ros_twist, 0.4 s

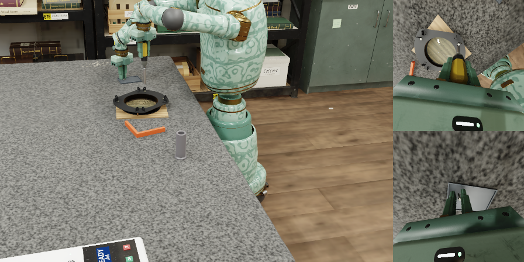R 527 -229 20, -1 0 -100, -86 -51 0, 12. L 456 27 227, 0 0 -100, -88 -47 -1, 29. Base. Camera 816 2150 975, -25 -84 -47, -96 27 4

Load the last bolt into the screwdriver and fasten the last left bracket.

right_twist: {linear: {x: -0.001, y: 0.001, z: -0.013}, angular: {x: 0.00, y: 0.00, z: -0.01}}
right_gripper: {position: 0.012}
left_twist: {linear: {x: 0.000, y: 0.000, z: 0.000}, angular: {x: 0.00, y: 0.00, z: 0.00}}
left_gripper: {position: 0.019}
cmd_vel: {linear: {x: 0.000, y: 0.000}, angular: {z: 0.000}}
